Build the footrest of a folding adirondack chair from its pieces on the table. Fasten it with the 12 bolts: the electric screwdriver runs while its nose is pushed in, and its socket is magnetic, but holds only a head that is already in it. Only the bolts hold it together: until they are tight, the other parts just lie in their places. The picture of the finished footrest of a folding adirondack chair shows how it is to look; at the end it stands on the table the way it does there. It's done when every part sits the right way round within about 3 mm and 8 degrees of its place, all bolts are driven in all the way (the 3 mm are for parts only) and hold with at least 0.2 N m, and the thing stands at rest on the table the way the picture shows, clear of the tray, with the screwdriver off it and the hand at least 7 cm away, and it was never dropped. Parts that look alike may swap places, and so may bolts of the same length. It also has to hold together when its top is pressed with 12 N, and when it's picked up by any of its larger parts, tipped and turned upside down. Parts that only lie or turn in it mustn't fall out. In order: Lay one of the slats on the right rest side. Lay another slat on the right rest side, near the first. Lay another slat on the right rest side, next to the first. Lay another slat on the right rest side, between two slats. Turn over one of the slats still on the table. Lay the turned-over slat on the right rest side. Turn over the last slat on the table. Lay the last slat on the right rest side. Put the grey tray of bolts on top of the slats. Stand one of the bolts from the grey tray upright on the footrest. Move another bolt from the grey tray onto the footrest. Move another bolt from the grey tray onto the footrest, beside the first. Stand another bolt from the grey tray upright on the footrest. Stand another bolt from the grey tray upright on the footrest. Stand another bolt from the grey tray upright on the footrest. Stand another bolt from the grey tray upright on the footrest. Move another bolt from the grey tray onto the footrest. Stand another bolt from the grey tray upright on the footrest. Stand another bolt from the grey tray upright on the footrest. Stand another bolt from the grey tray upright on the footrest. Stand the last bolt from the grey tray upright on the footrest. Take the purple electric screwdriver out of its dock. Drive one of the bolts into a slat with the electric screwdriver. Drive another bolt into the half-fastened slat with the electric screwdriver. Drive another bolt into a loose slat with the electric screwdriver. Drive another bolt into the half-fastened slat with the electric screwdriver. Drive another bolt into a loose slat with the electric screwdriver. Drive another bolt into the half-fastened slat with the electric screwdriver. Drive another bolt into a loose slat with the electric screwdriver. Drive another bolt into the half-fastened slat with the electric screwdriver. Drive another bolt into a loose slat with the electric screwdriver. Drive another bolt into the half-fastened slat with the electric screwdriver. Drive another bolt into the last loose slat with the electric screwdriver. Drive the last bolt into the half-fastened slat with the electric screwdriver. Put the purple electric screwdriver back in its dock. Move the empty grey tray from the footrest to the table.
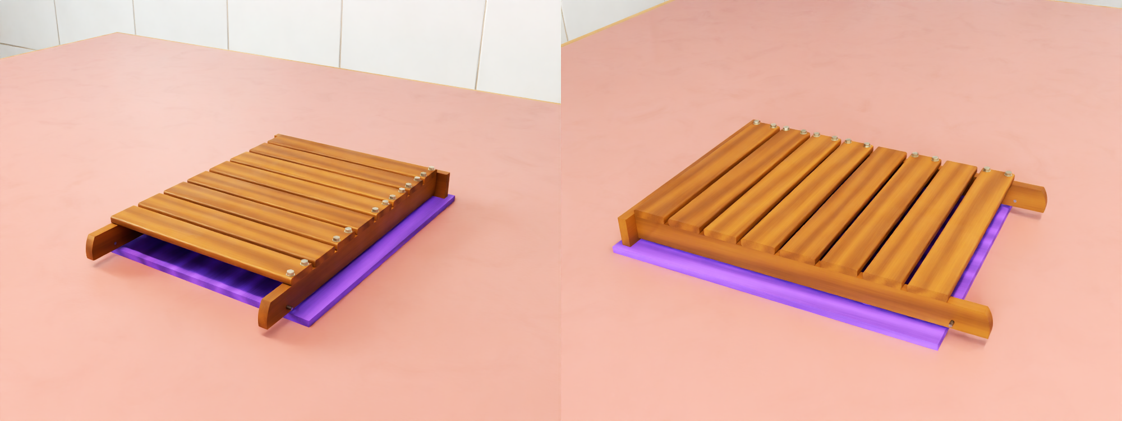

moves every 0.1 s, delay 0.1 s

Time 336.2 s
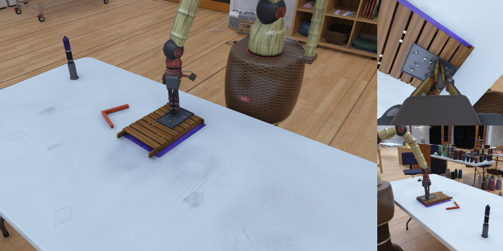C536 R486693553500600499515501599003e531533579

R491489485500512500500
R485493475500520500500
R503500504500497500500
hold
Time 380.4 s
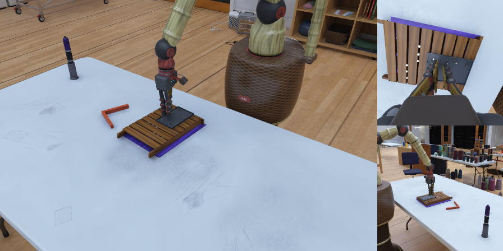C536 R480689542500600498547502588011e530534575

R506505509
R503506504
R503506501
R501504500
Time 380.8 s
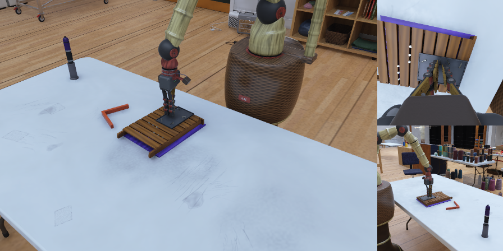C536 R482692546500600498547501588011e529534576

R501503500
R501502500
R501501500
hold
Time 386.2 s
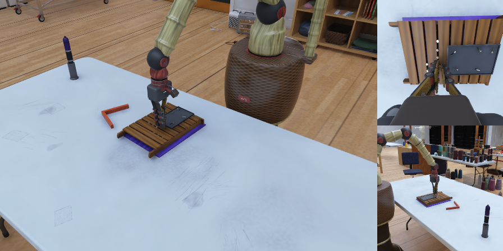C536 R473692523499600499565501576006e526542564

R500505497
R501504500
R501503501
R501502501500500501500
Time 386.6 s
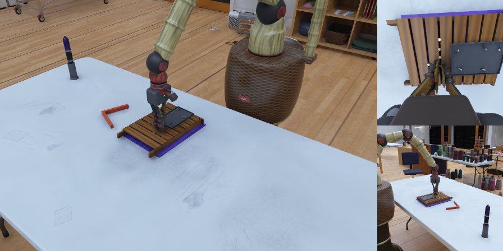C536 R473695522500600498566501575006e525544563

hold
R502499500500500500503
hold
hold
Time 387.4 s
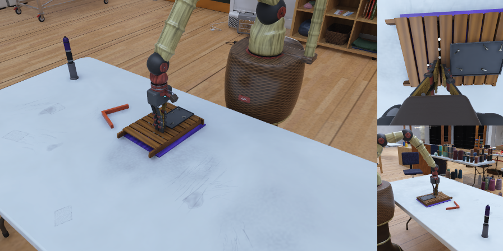C536 R473695522500600498566502575009e525544563

hold
hold
hold
hold
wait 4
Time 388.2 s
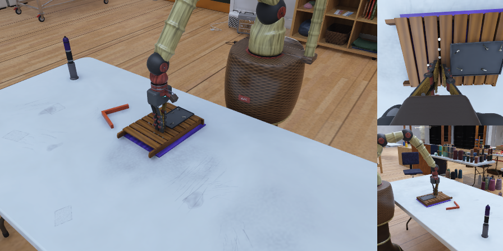C536 R473695522500600498566502575009e525544563

hold
hold
hold
hold
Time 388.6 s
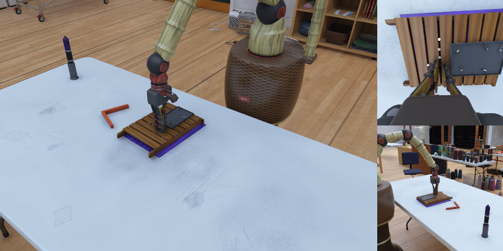C536 R473695522500600498566502575009e525544563

hold
hold
hold
hold
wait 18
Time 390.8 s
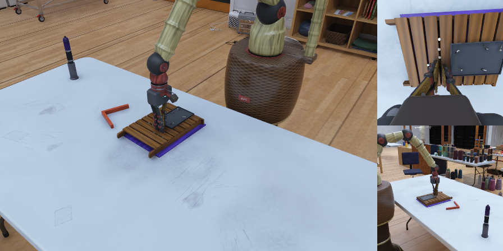C536 R473695522500600498566502575009e525544563

hold
hold
hold
hold
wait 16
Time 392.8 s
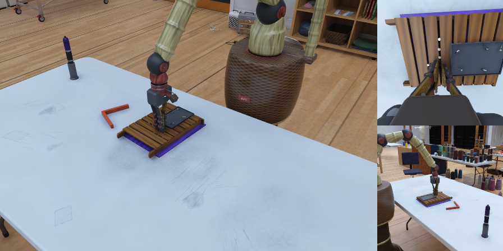C536 R473695522500600498566502575009e525544563

hold
hold
hold
hold
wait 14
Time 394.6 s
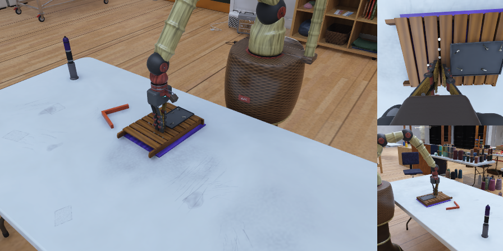C536 R473695522500600498566502575009e525544563

hold
hold
hold
hold
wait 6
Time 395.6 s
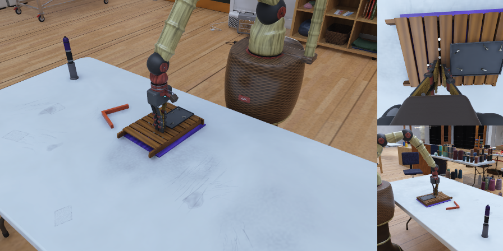C536 R473695522500600498566502575009e525544563

hold
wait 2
R500498501500500500503
R501498501
hold
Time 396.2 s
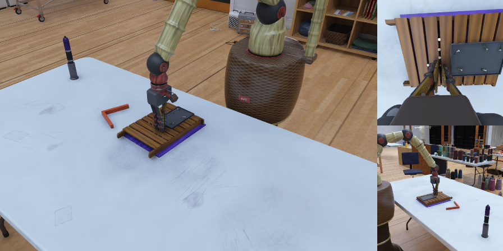C536 R473695522500600498566501575009e525544563

hold
hold
R501498501
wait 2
R501498500
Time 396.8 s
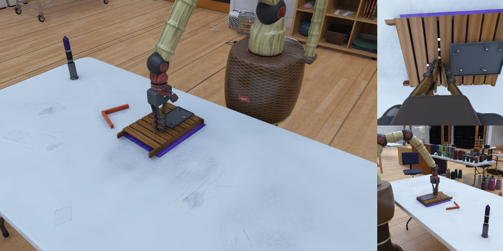C536 R473695522500600498566501575012e525544563

hold
hold
hold
R501498501
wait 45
R501499501500500501496
hold
hold
hold
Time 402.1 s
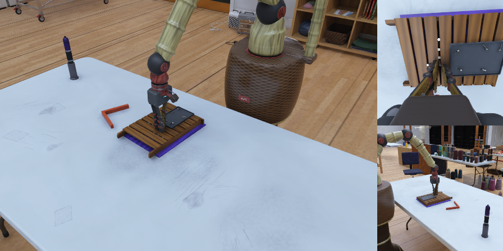C536 R473695522499600498566502575012e525544563

hold
hold
R501498501500500500497
hold
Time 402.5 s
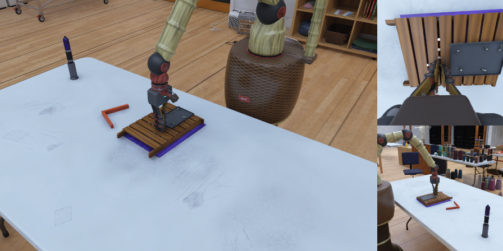C536 R473695522499600498566502575006e525544563

hold
hold
R500500500500500500507
hold
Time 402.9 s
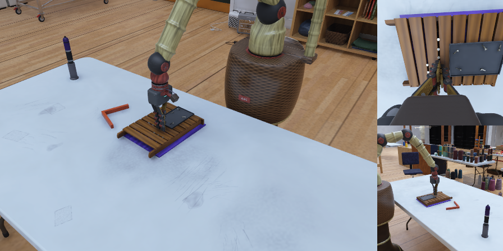C536 R474695522499600499566502575000e525544563

hold
hold
hold
hold
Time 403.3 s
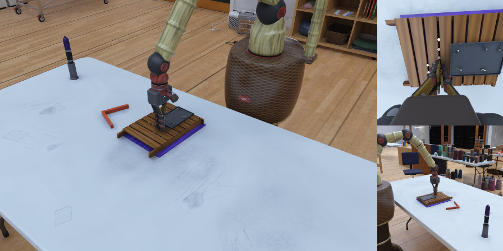C536 R473695522499600499566502575002e525544563

hold
hold
hold
hold
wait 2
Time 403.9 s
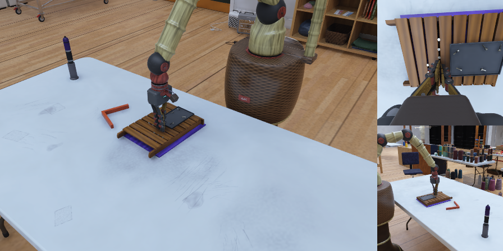C536 R473695522499600499566502575004e525544563

hold
hold
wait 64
R501498501
R501496501
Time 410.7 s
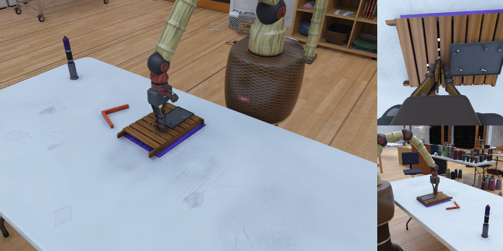C536 R473695522499600499566502575004e525544563

R501496500500500500507
hold
hold
R500498501
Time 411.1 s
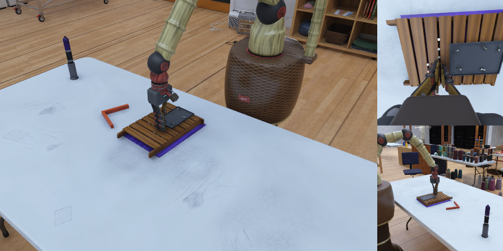C536 R473695522499600499566502575004e526544563

hold
hold
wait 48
R502495501
R502489502500499500500
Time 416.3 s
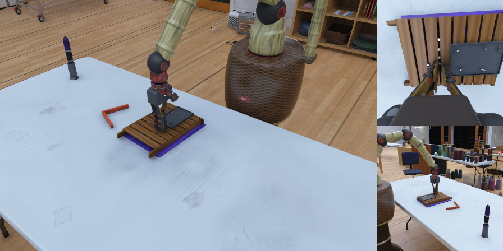C536 R473694522499600499566502575011e525544563

R504486509500494500500
R509488521500486500500
R514491532500479499500
R516495539500474499500
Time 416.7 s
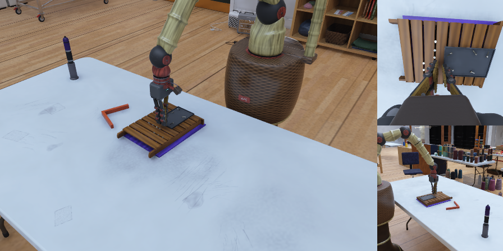C536 R477690530500600498551502586011e529537569

R515497539500473500500
R514498535500476500500
R512498528500480500500
R511500523501484500500
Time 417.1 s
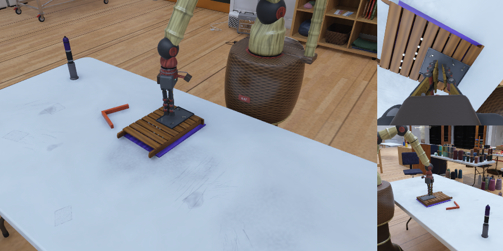C536 R483689546500600498517502599011e531532577

R509500518501488500500
R507500515501490500500
R506502512501492500500
R504505507500495500500
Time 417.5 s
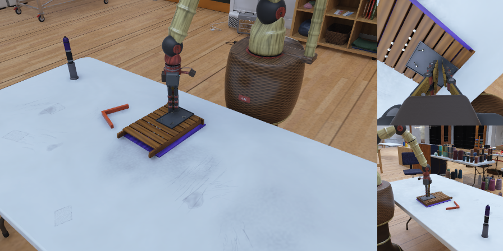C536 R485690552500600499501501600011e532531580

R503505503
R502504501
R501503500
R501503500
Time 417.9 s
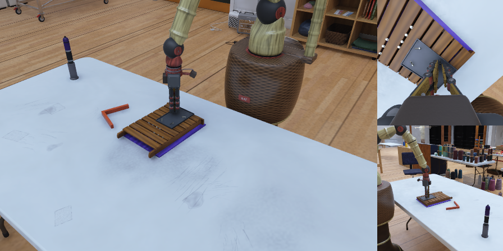C536 R486693553500600498499502600011e531532579

R501503500
R501502500
hold
hold
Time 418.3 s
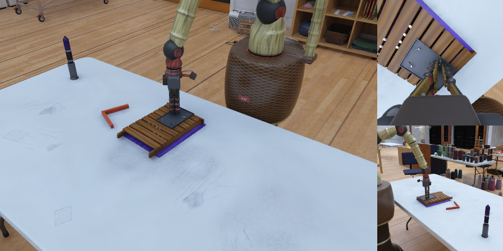C536 R486694553500600498499502600011e530533579

R501498500500499500496
hold
hold
R500499501
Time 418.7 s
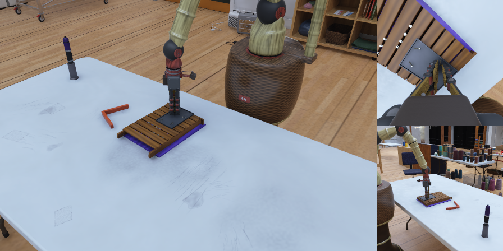C536 R486694553500600499498501600011e530533579

hold
hold
hold
R501498500500500500497
hold
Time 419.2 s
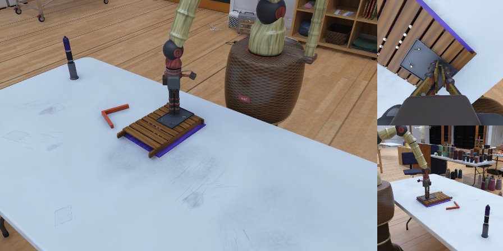C536 R486694553500600499498501600007e530533579

hold
hold
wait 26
R501496500500501500500
R501491499500502500500
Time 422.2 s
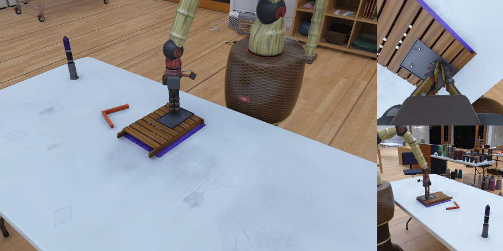C536 R486694553501600499498501600006e530533579

R500487493500505500500
R496488481500512500500
R493493468500520500500
R491497458500526500500
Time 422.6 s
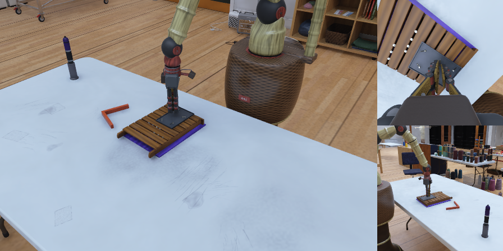C536 R484690545500600498517502599006e531533576

R491500454500529500500
R491500456500528500500
R493501462499524500500
R494502471499519501500
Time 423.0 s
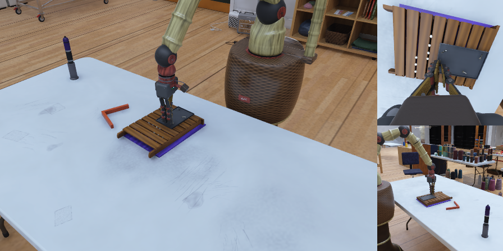C536 R480691527500600499551501586006e530537568

R496504480499513500500
R498504487499508500500
R499505493499505500500
R500504498
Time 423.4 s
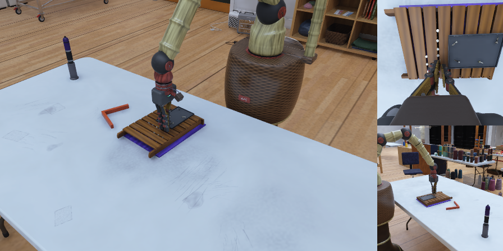C536 R478693518500600499566501575006e528542561

R500503500
R501503501
hold
hold
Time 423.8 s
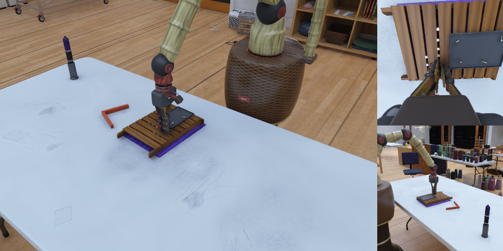C536 R478695518500600498566501575006e527543561

R500499500500500501503
hold
hold
R501498501
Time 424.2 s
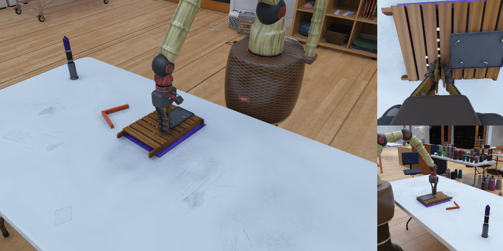C536 R478695518499600498566502575006e528544561

hold
hold
hold
hold
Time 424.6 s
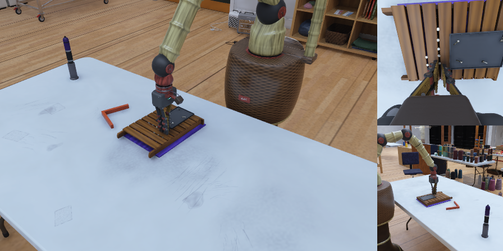C536 R478695518499600498566502575009e528543561

hold
hold
hold
hold
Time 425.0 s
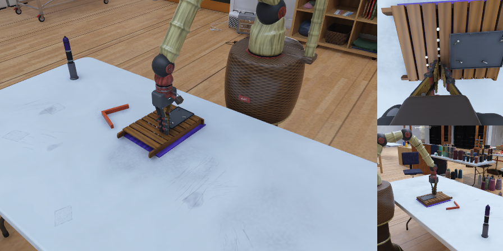C536 R478695518499600498566502575009e528543561

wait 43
R501498501500500500506
R501494501500498500500
R501487501500496500500
R502485504500490500500
R503488507500481500500
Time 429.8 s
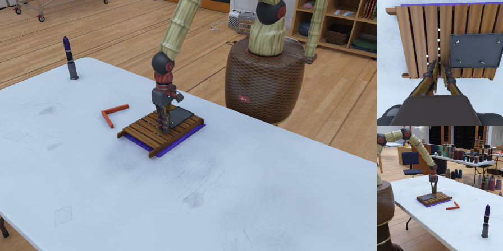C536 R478692518499600498562502578015e528542562

R504492510500474500497
R505495511500469500500
R506497512500466500500
R506498512500465500500
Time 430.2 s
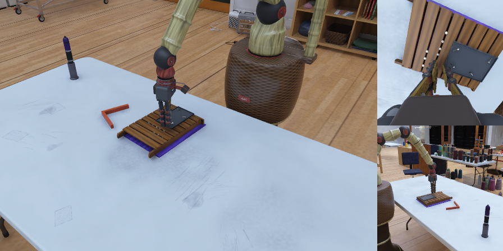C536 R480690523500600498526502597012e530538564

R506497512500465500500
R506497512501465500500
R505498512501466500500
R506499513500466500500
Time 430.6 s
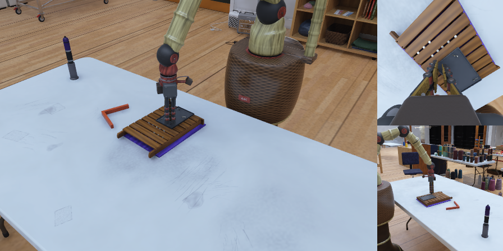C536 R482689529500600499467501595012e531536567

R506498513500465500500
R506498513500465500500
R506498513500465500500
R505498512500466500500
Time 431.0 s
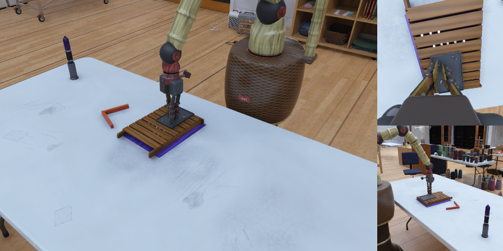C536 R484689535501600499424501565012e532534570

R505498512501466500500
R505498512501465500500
R505497512500465500500
R506498512500465500500
